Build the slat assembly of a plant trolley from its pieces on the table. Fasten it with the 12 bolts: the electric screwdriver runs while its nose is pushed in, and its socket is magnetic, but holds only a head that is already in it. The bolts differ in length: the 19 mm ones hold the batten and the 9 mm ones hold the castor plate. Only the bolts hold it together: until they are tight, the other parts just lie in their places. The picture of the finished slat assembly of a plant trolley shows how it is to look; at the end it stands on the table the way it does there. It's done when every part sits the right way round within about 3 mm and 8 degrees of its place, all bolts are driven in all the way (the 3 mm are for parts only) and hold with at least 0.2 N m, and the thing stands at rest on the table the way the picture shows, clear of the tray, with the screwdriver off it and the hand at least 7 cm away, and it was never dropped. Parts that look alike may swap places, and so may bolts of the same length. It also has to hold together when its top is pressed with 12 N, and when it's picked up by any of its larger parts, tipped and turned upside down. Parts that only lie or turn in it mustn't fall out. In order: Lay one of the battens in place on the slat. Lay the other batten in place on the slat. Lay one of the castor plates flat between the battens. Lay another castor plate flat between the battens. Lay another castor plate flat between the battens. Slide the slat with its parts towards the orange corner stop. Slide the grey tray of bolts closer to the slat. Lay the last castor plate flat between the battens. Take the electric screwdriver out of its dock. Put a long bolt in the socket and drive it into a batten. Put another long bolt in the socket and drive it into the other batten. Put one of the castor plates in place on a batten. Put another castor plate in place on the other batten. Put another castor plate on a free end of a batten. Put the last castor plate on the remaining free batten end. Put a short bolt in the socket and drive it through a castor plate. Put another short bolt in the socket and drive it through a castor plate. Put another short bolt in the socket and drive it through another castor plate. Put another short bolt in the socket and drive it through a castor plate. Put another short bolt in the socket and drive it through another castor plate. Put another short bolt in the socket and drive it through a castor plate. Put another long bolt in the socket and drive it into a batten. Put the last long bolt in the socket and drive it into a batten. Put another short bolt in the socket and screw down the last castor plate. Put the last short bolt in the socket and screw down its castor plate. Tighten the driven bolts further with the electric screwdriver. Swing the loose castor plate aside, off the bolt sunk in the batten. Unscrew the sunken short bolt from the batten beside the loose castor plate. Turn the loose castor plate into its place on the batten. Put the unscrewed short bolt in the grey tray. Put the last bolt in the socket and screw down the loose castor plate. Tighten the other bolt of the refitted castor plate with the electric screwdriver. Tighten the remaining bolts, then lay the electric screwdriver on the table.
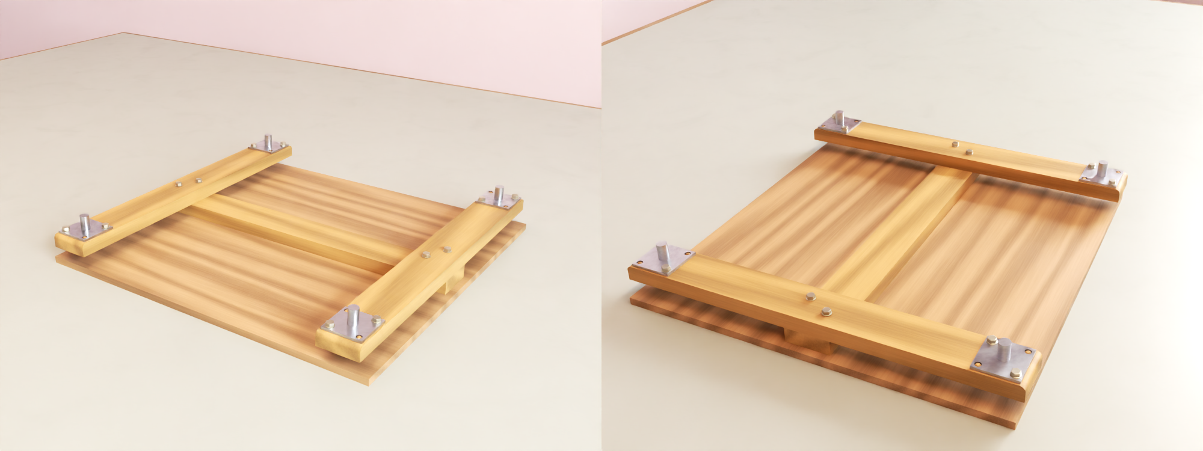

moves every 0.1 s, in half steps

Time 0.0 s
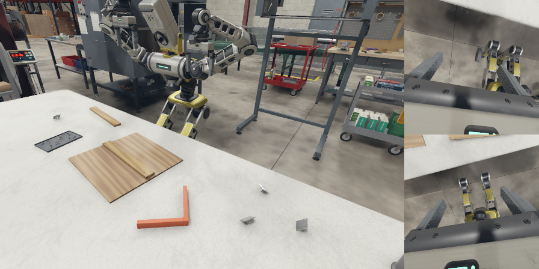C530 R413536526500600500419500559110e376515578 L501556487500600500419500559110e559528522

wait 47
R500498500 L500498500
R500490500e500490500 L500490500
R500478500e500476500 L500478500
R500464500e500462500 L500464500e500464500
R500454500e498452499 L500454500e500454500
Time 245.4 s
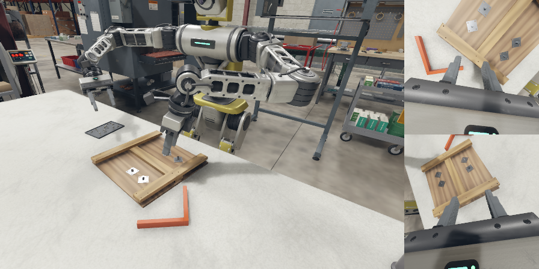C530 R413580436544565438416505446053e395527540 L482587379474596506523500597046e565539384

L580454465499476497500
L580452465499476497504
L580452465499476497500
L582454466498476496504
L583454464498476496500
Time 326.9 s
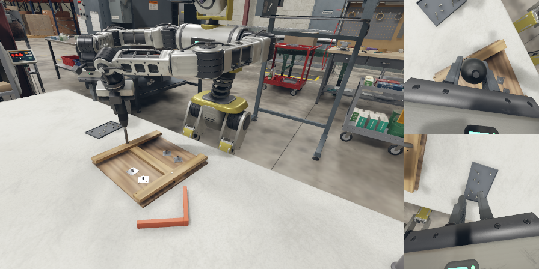C530 R397583462500600500400500501024e394528534 L431582432494591542599500515036e506529403

hold
L500512500
hold
L500512500
hold
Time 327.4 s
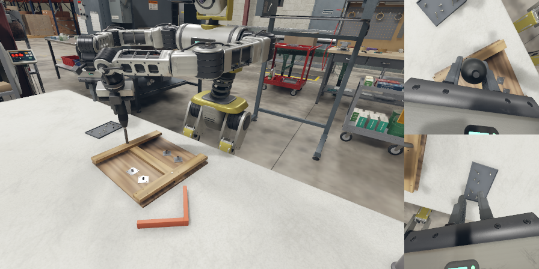C530 R397583462500600500400500501024e394528534 L431582431494591542599500515036e506529403

hold
L499512502
hold
L499514502
hold
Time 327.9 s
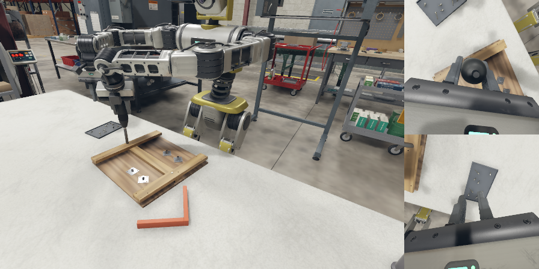C530 R397583462500600500400500501024e394528534 L431582432494591542599500515036e506529403

hold
hold
hold
hold
hold
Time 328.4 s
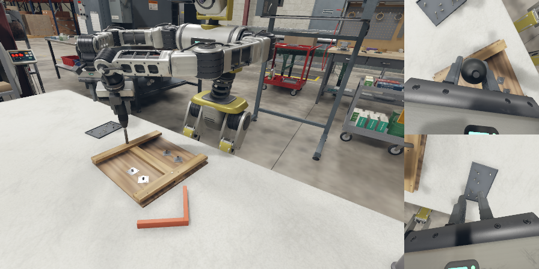C530 R397583462500600500400500501024e394528534 L431582432494591542599500515036e505529403

hold
hold
hold
hold
hold
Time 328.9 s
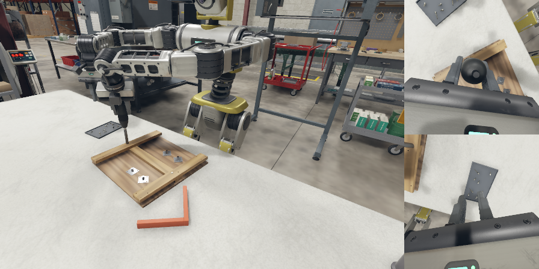C530 R397583462500600500400500501024e394528534 L431583432494591542599500515036e505529403

hold
hold
hold
hold
hold
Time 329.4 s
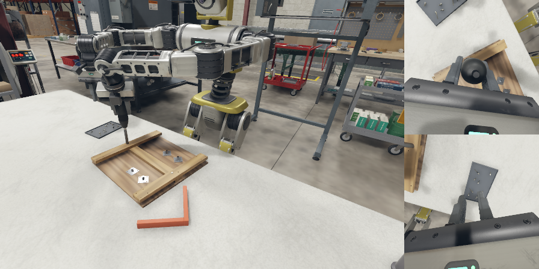C530 R397583462500600500400500501024e394528534 L431583432494591542599500515036e506530403

hold
hold
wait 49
L500508500
L500500500e502492497
L504496498502500504500
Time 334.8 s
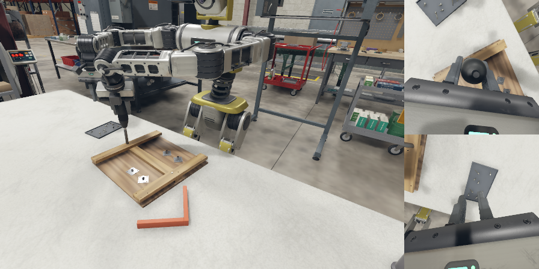C530 R397583462500600500400500501024e394528534 L431582431494591542599500515036e506529403

L514496492507500511500
L524498484513500520500
R501500498 L530500478521500527500
L534502476522500530500
L534504476522500530500
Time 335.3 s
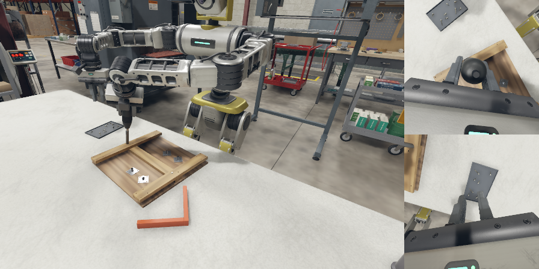C530 R397583462500600500400500501024e394528534 L437582427477582553597516517036e521535392

L529504480519500526500
L517502487513500517500
R502502497 L509494494506500509500
R509502489 L504486498
R520504475500502500500 L501482498
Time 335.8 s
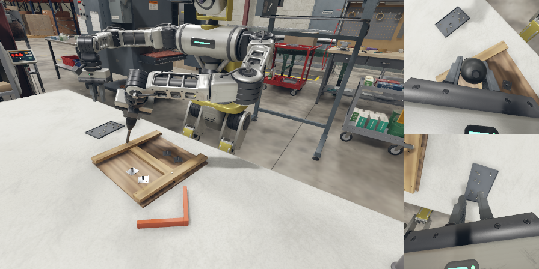C530 R397583461500600500400500501024e394528533 L441582424467572561594527519036e532541388

R532508456 L501470498
R541512441500502500500 L506460494500498500500e506474494
R550512430500502500500 L516454486501494498500
R556512424500502500500 L529454476500488496500
R557516423500502500500 L544460466500482493500
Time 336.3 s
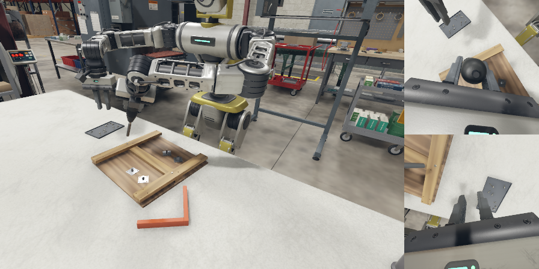C530 R407585447500600500400500503024e394530515 L443573422466572560594526522036e536535386

R556516421500504500500 L556462455499478490500
R557516423 L566464447500474488500e575468481
R556520424499502502500 L570464444500472488500
R552524424499502502500 L572464444500470488500
R552528424498504499500e539510421 L572466444498470487500
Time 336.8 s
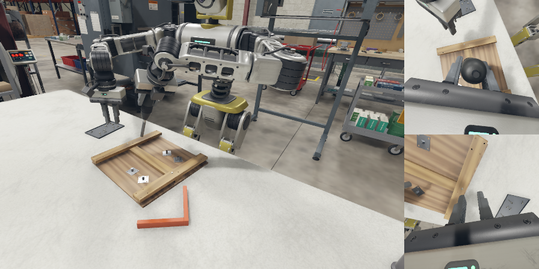C530 R423591424500600501400500506024e400535492 L461563408459577549587517546036e555528382

R555534423 L571466443498472487500
R556536424497502501500 L570466444499472490500
R556536424499502502500 L574470445500470488500
R552534427 L577474444498470487500
R549536432498502499500 L576480441498470487500e565478517
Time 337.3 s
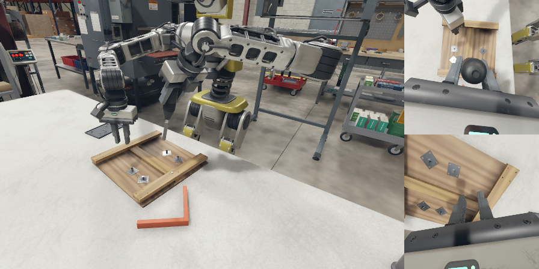C530 R438600404500600501400500508024e415539471 L481555392456582537573509568036e575522384

R542540444498502499500 L576482441498470487500
R530540460 L575484443498470487500
R517536476 L575486443498470487500
R506526490 L578488442498468487500
R502514497 L575490443500470488500
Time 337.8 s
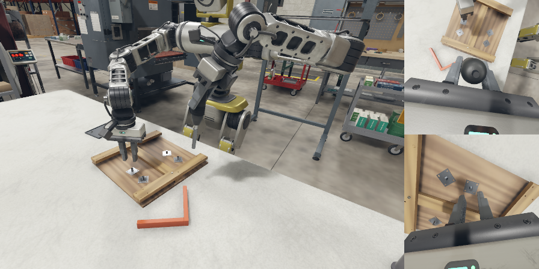C530 R445609394500600501400500509024e427543463 L499551378457587524554503584036e590519389

R500506500 L567488449499474490500
R500502500500502500500 L553488460499480490500
L536492473500486493500
L522494483499492497500
hold
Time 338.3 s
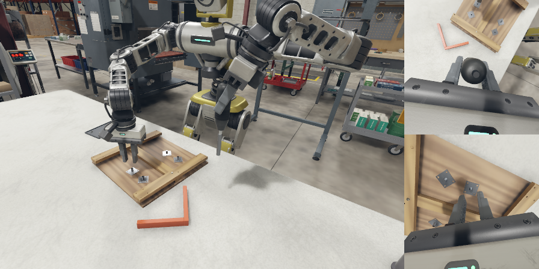C530 R445610394500600500401500510024e428543463 L513549367460590516536500593036e596519392

hold
hold
hold
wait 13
R500506500
R502512501
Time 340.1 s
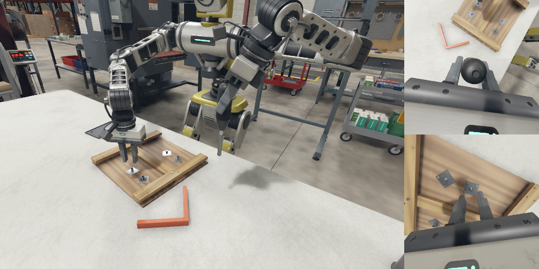C530 R445611394500600500401500510024e428543463 L514549367460591515536500593036e596519393

R502522501
R502528501
R500532500
R500530500
R500524500
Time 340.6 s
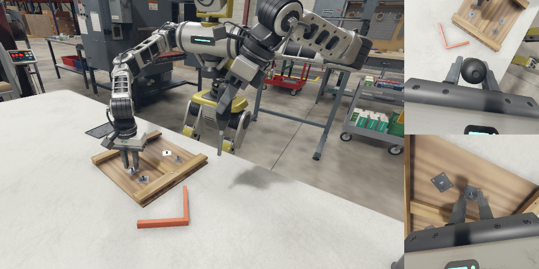C530 R445618394500600501401500510024e430547463 L514549367460591515536500593036e596519393

R500516500
R502508501
hold
R499500502
R497500501500500500476
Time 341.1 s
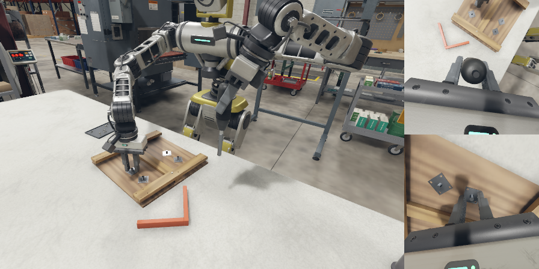C530 R445620394500600500401500510024e431548463 L514549367460591515536500593036e596519393

R500500500
hold
hold
hold
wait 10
R500492500
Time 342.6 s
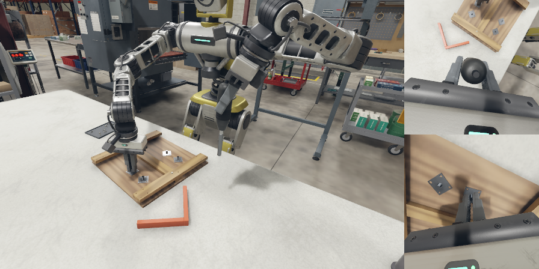C530 R445620394500600500401500510007e431548463 L514549367460591515536500593036e596519393

R500482500
R498466499
R497456501500498500500
R490450501500490500500
R482452506500480500500
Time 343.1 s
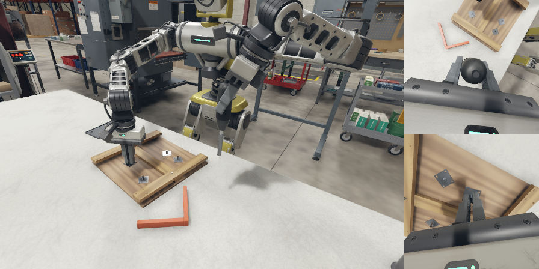C530 R444610394500600500400500505007e427544463 L514549367460591515536500593036e596519393

R470462510500464500500
R460476515500450500500e469478516 L500498500
R453486516500438500500
R447490517500432500500
R446496519500432500500
